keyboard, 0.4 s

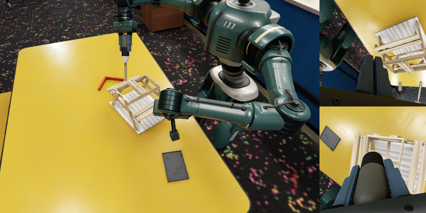R -163 517 913, -2 84 -54, -84 28 46, 36. L 46 556 526, 9 81 57, -99 0 15, 2. Base. Camera 885, 0 70 71, 100 0 0

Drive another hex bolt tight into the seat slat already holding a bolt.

R> d63 r39 s37 k5 e16 l8 x36 L> a31 r1 w58 x1
